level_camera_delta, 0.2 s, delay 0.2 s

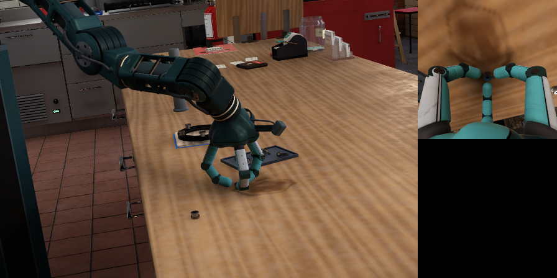R 13 431 1184, 0 100 0, -75 0 -66, 27, tips 0 -22 136, 19 11 136, -19 11 137. Base. Camera 1194, -3 27 96, 99 11 0

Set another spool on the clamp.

R500506500500500500498t500502500i498499500m502499500 B500500500
